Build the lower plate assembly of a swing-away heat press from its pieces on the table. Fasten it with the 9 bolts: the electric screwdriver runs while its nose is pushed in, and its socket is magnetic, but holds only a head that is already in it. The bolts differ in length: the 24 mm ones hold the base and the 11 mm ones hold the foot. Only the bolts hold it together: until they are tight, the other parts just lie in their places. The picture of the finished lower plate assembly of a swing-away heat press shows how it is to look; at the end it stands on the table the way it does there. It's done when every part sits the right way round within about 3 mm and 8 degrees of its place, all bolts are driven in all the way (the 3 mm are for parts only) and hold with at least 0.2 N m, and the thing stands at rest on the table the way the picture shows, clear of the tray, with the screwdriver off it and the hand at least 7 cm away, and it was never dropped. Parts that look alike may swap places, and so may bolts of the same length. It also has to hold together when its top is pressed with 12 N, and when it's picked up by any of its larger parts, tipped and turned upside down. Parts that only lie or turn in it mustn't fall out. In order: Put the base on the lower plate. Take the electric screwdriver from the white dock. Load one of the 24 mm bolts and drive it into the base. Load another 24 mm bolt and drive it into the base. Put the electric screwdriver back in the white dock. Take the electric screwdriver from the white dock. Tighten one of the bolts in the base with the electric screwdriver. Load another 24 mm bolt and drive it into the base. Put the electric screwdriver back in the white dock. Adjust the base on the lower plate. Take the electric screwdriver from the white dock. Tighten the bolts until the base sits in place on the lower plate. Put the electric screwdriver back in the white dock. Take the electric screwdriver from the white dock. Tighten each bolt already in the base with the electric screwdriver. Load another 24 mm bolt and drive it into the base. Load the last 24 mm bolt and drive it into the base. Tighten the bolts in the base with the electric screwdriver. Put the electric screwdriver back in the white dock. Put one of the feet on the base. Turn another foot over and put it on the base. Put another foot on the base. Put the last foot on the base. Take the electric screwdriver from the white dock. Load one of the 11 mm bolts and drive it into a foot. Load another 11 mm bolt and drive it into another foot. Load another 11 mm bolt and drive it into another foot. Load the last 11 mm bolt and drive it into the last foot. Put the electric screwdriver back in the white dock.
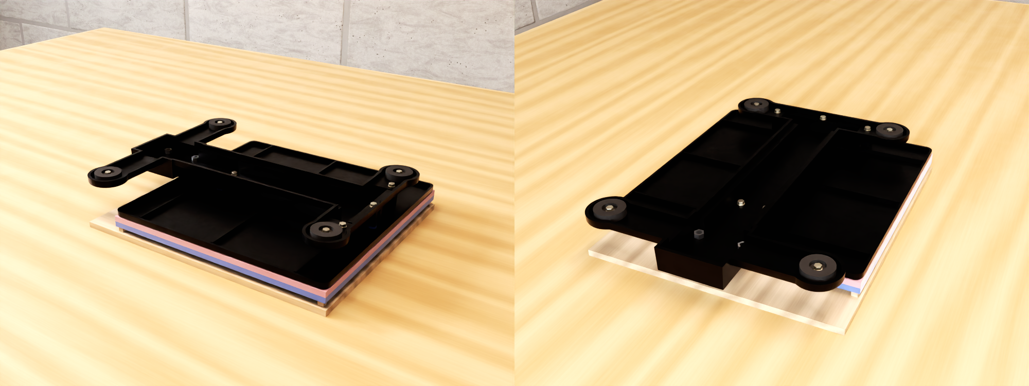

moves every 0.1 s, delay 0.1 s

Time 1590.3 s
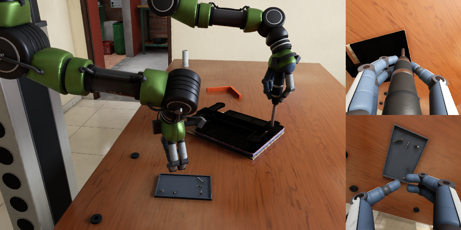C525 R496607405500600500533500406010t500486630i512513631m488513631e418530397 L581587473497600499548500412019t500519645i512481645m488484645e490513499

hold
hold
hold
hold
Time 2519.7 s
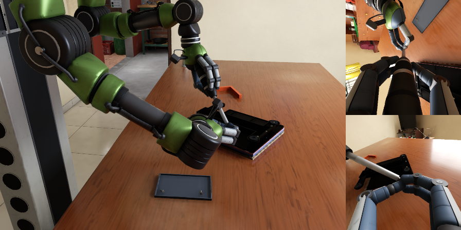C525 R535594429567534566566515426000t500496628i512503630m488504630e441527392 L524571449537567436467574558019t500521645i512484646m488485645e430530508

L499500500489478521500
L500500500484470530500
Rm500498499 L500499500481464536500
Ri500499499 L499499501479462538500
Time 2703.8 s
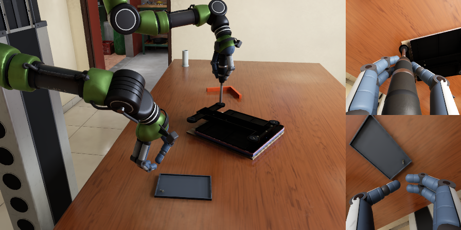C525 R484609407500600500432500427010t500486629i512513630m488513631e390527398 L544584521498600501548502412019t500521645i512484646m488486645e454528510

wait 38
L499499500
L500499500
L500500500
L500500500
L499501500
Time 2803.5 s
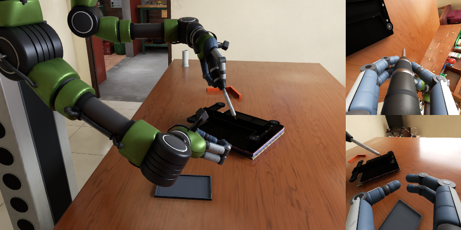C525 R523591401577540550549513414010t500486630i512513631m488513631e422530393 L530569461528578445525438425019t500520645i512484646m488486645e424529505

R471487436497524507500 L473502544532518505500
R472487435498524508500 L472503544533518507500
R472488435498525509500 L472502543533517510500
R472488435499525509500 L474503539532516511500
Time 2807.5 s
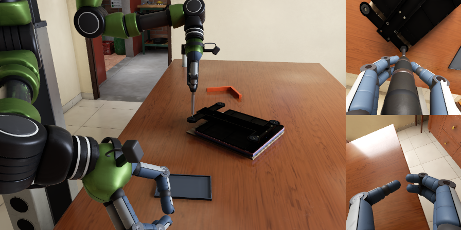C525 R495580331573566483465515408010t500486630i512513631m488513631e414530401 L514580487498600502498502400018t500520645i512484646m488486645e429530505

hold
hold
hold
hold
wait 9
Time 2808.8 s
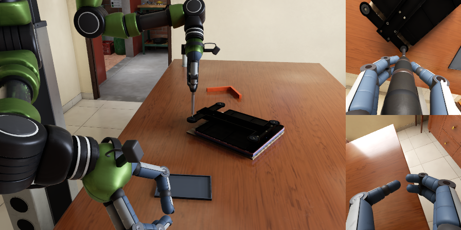C525 R495580331573566483465515408010t500486630i512513631m488513631e414530401 L514580487498600502498502400018t500520645i512484646m488486645e429530505

hold
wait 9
L498500501
L498501501
L497502502
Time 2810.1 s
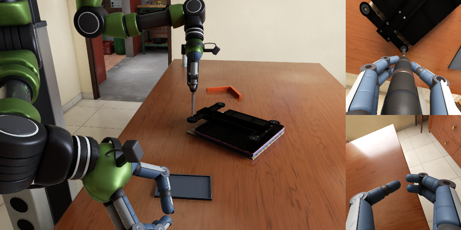C525 R495580331573566483465515408010t500486630i512513631m488513631e414530401 L513581487498600502498502400018t500520645i512484646m488486645e429530505

L497503502
L497503502
L497503502
L498503501
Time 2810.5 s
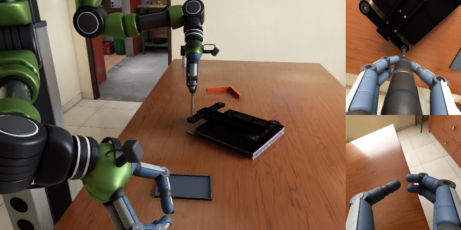C525 R495580331573566483465515408010t500486630i512513631m488513631e414530401 L513582488498600502498502400018t500520645i512484646m488486645e428530505

hold
L499502500
L499502500
L499502501
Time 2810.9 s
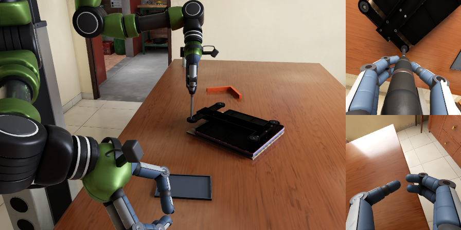C525 R495580331573566483465515408010t500486630i512513631m488513631e414530401 L513583488498600502498502400018t500520645i512484646m488486645e428530505

L499502501
hold
Lm500520490
L499500500
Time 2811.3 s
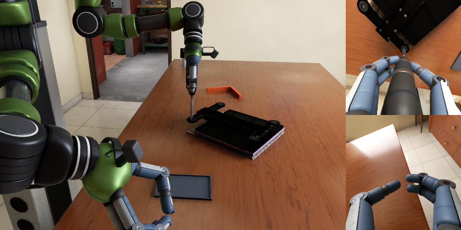C525 R495580331573566483465515408010t500486630i512513631m488513631e414530401 L513584488498600501498501400018t500520645i512484646m488486645e428530505

hold
hold
hold
hold
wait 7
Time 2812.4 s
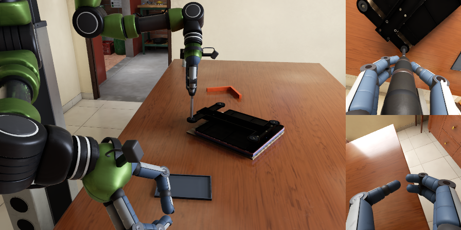C525 R495580331573566483465515408010t500486630i512513631m488513631e414530401 L513584488498600502498502400018t500520645i512484646m488486645e428530505

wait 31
L500499500
L501499500
L502499500
hold
L501500500
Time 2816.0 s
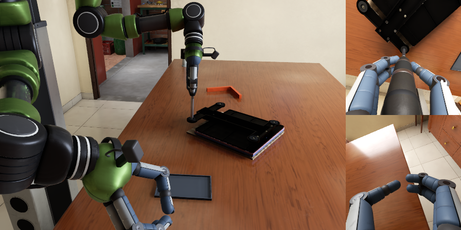C525 R495580331573566483465515408010t500486630i512513631m488513631e414530401 L513584488498600502498502400018t500520645i512484646m488486645e428530505

hold
L499501500
L499501500
L499502500
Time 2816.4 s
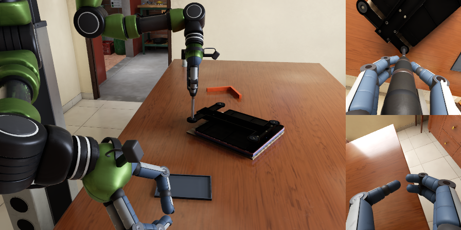C525 R495580331573566483465515408010t500486630i512513631m488513631e414530401 L514585488498600502498502400018t500520645i512484646m488486645e429530505

L499499500
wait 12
L499499500
L500499500
hold
L500499501
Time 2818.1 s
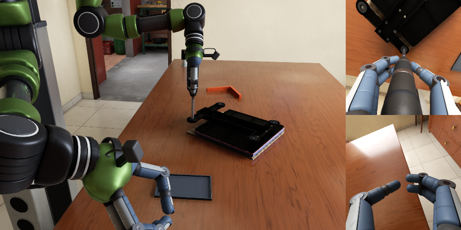C525 R495580331573566483465515408010t500486630i512513631m488513631e414530401 L514585488498600502498502400018t500520645i512484646m488486645e429530505

L499499502
hold
L498499503
L497499502
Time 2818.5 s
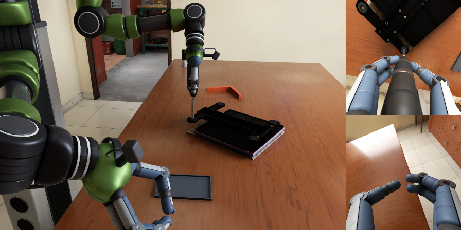C525 R495580331573566483465515408010t500486630i512513631m488513631e414530401 L514585488498600502498501400018t500520645i512484646m488486645e429530505

hold
L497499500
L497500499
hold
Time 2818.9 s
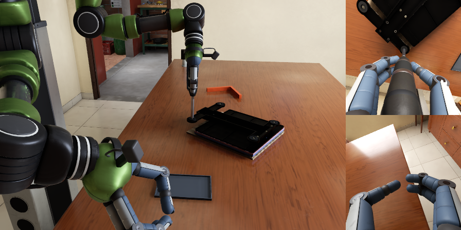C525 R495580331573566483465515408010t500486630i512513631m488513631e414530401 L513585488498600502498501400018t500520645i512484646m488486645e428530505

L498499498
L499499498
L500499497
hold
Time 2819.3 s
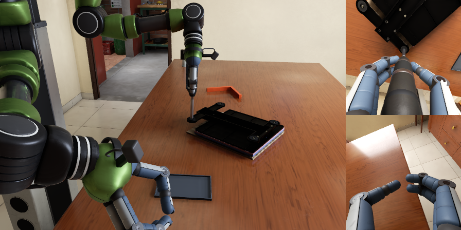C525 R495580331573566483465515408010t500486630i512513631m488513631e414530401 L513585487498600502498502400018t500520645i512484646m488486645e428530505

hold
hold
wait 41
L499499502
L500500503
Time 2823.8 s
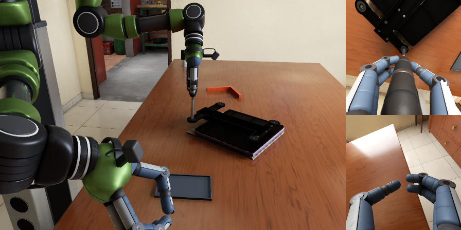C525 R495580331573566483465515408010t500486630i512513631m488513631e414530401 L513585487498600502498502400018t500520645i512484646m488486645e428530505

L500499504
L500499504
L500499504
L500499503
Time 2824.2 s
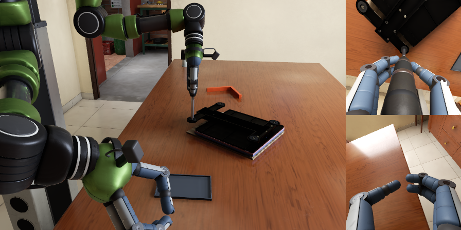C525 R495580331573566483465515408010t500486630i512513631m488513631e414530401 L513585488498600501498501400018t500520645i512484646m488486645e429530505

hold
hold
hold
hold
L499500501
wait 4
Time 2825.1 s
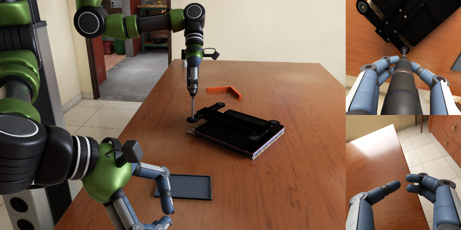C525 R495580331573566483465515408010t500486630i512513631m488513631e414530401 L514585488498600501498501400018t500520645i512484646m488486645e429530505

hold
hold
hold
hold
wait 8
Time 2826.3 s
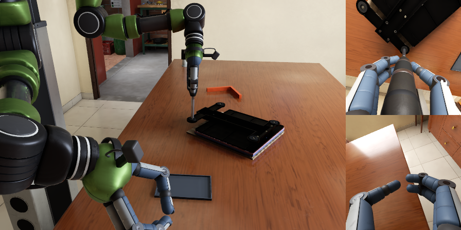C525 R495580331573566483465515408010t500486630i512513631m488513631e414530401 L514585488498600501498501400018t500520645i512484646m488486645e429530505

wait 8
Lm500520491
hold
hold
hold
hold
hold
hold
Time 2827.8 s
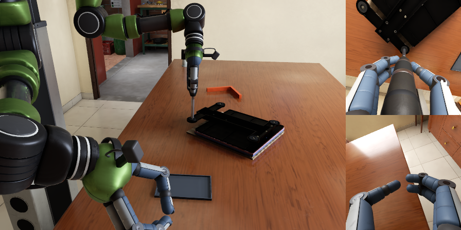C525 R495580331573566483465515408010t500486630i512513631m488513631e414530401 L514585488498600501498501400018t500521645i512484646m488486645e429530505

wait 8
L499499500
L498499499
hold
L498499498
L499499499
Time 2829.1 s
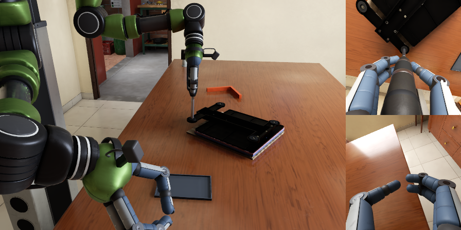C525 R495580331573566483465515408010t500486630i512513631m488513631e414530401 L513585488498600501498501400018t500520645i512484646m488486645e429530505

L500499499
L501499499
L502499500
hold
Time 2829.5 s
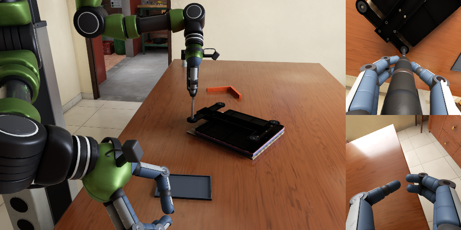C525 R495580331573566483465515408010t500486630i512513631m488513631e414530401 L514585488498600502498502400018t500520645i512484646m488486645e429530505

hold
L500500500
hold
hold
hold
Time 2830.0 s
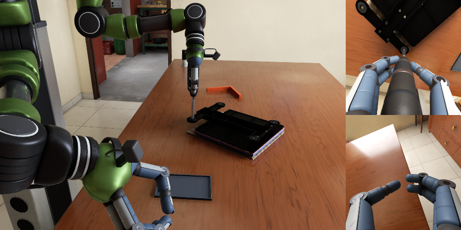C525 R495580331573566483465515408010t500486630i512513631m488513631e414530401 L514585488497600502498502400018t500520645i512484646m488486645e430530505

hold
hold
hold
hold
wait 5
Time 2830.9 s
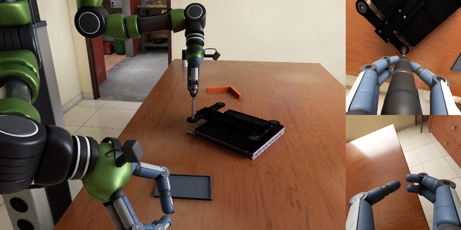C525 R495580331573566483465515408010t500486630i512513631m488513631e414530401 L514585487497600502498502400018t500520645i512484646m488486645e430530505

hold
hold
hold
hold
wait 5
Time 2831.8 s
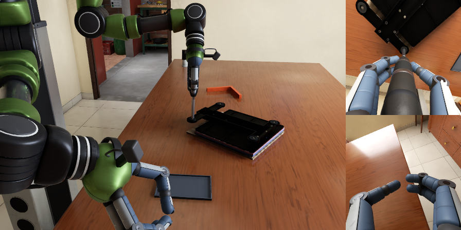C525 R495580331573566483465515408010t500486630i512513631m488513631e414530401 L514585488497600502498502400018t500520645i512484646m488486645e430530505

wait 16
Lm500520490
hold
hold
L498499501
L497499501
L496499501
L496499501
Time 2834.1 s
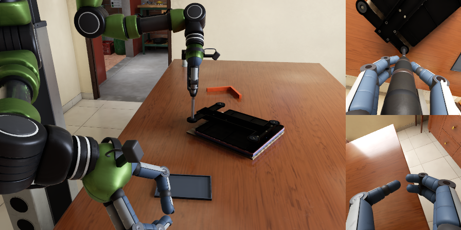C525 R495580331573566483465515408010t500486630i512513631m488513631e414530401 L514585488498600502498502400018t500520645i512484646m488486645e429530505

L495499501
hold
L496499501
L497500501500500500500
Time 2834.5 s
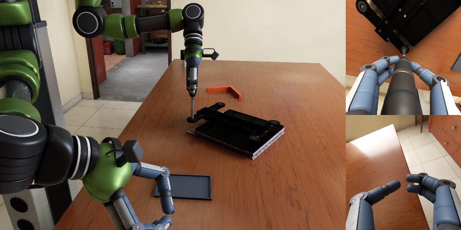C525 R495580331573566483465515408010t500486630i512513631m488513631e414530401 L513585488498600502498501400018t500520645i512484646m488486645e428530505

hold
L498499501
hold
hold
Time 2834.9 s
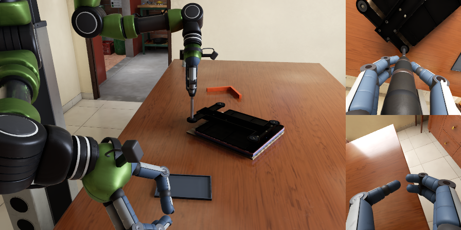C525 R495580331573566483465515408010t500486630i512513631m488513631e414530401 L513585488499600501498501400018t500520645i512484646m488486645e427530505

hold
hold
hold
hold
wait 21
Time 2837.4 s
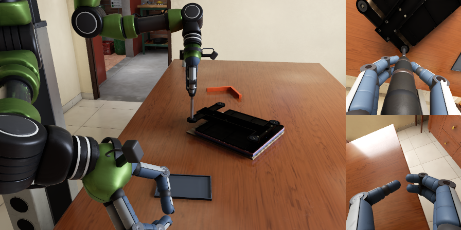C525 R495580331573566483465515408010t500486630i512513631m488513631e414530401 L513585488499600501498501400018t500520645i512484646m488486645e427530505

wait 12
L499499500
hold
L500500500
L501499500
hold
L501499500
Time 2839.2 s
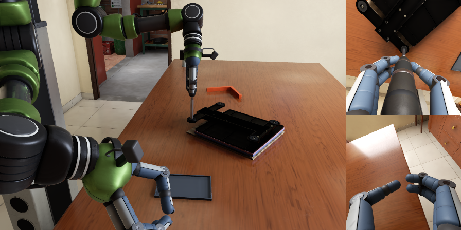C525 R495580331573566483465515408010t500486630i512513631m488513631e414530401 L513585488499600501498501400018t500520645i512484646m488486645e428530505

hold
hold
hold
L499500500
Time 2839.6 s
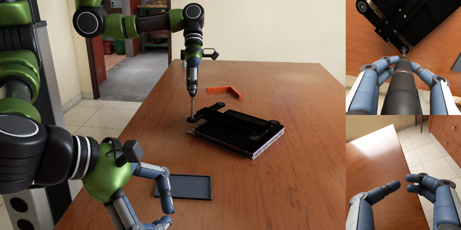C525 R495580331573566483465515408010t500486630i512513631m488513631e414530401 L513585488498600502498502400018t500520645i512484646m488486645e428530505

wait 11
L499501501
L499502501
hold
L498503501
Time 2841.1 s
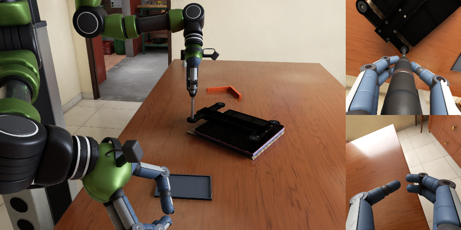C525 R495580331573566483465515408010t500486630i512513631m488513631e414530401 L513585488498600502498502400018t500520645i512484646m488486645e428530505

hold
hold
hold
L498503500
hold
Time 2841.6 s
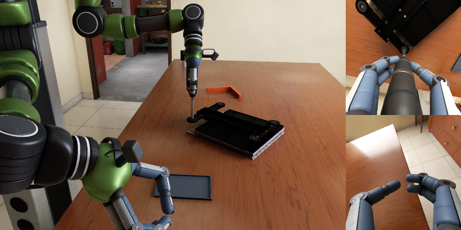C525 R495580331573566483465515408010t500486630i512513631m488513631e414530401 L513585488499600502498501400018t500520645i512484646m488486645e428530505

hold
hold
L499503501
hold
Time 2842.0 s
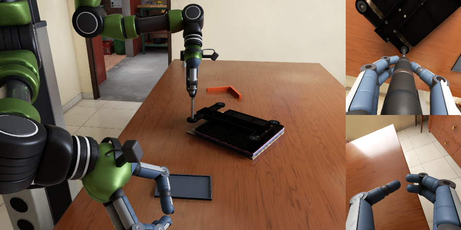C525 R495580331573566483465515408010t500486630i512513631m488513631e414530401 L513586488499600502498502400018t500520645i512484646m488486645e428530505

hold
hold
L499503501
hold
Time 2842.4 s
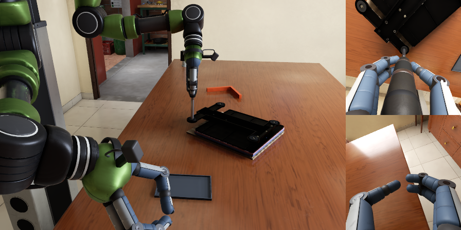C525 R495580331573566483465515408010t500486630i512513631m488513631e414530401 L513586488499600502498502400018t500520645i512484646m488486645e428530505

hold
L498503500
hold
hold
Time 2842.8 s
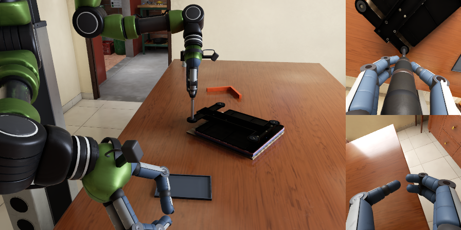C525 R495580331573566483465515408010t500486630i512513631m488513631e414530401 L513586488499600501498501400018t500520645i512484646m488486645e428530505

hold
L499503501
hold
hold
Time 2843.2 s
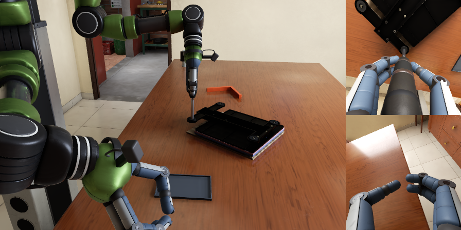C525 R495580331573566483465515408010t500486630i512513631m488513631e414530401 L513586488499600502498502400018t500520645i512484646m488486645e428530505

L499503501
hold
hold
hold
